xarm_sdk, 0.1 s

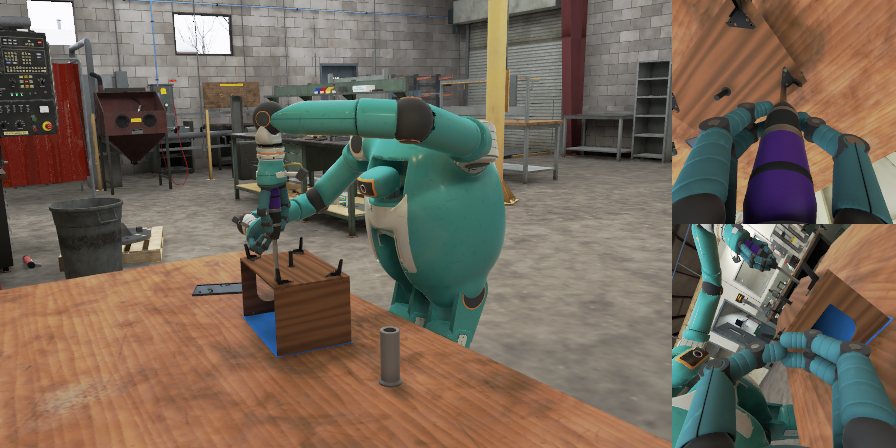R 399 -194 940, 17 98 1, 56 -9 -82, 0, tips 0 -5 128, 12 5 129, -12 4 129. L 537 140 1049, 1 -2 -100, 77 64 -1, 21, tips 0 20 144, 12 -20 146, -12 -18 146. Base. Camera 1099 1338 1319, -51 -84 -20, -85 52 -3
right.set_servo_cartesian([398.8, -194.0, 939.6, -89.5, -34.7, -10.3])
right.set_gripper_position(0)
right.move_thumb(0.0, -5.4, 128.0)
right.move_index(11.5, 4.6, 129.3)
right.move_middle(-11.5, 4.4, 129.3)
left.set_servo_cartesian([536.7, 140.0, 1048.7, -179.7, 1.2, 130.1])
left.set_gripper_position(142)
left.move_thumb(0.0, 19.6, 144.4)
left.move_index(11.5, -19.5, 146.1)
left.move_middle(-11.5, -17.6, 145.6)
base.move(0.0, 0.0, 0.0)

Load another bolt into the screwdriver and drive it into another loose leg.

right.set_servo_cartesian([398.5, -194.1, 940.0, -89.4, -34.8, -10.3])
right.move_thumb(0.0, -3.9, 127.5)
right.move_index(11.5, 4.3, 128.0)
right.move_middle(-11.5, 3.3, 128.9)
left.set_servo_cartesian([536.8, 139.9, 1078.7, -179.8, 1.5, 130.1])
left.set_gripper_position(41)
left.move_thumb(0.0, -10.0, 128.9)
left.move_index(11.5, 5.6, 135.4)
left.move_middle(-11.5, 4.3, 135.7)
base.move(0.0, 0.1, 0.0)
